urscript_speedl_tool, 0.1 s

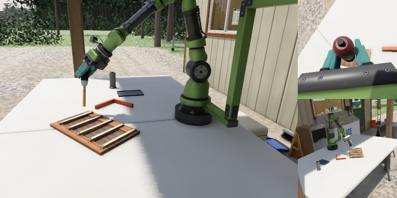R -276 198 863, -69 72 2, 36 32 88, 35. Camera 382, 1 33 94, 100 -2 0

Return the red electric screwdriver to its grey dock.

speedl(in_tool([0.089, 0.072, 0.000, 0.04, -0.03, 1.55]), a=5)
rq_move(187)
